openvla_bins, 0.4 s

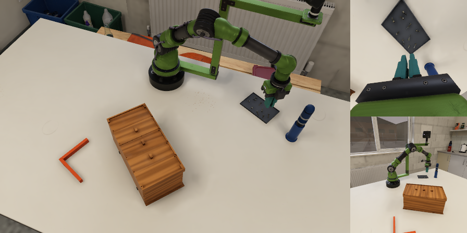R 382 -54 1157, -1 58 81, 98 -16 12, 9. Camera 1014, 1 -58 -82

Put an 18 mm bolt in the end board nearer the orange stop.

135 144 138 121 156 170 26
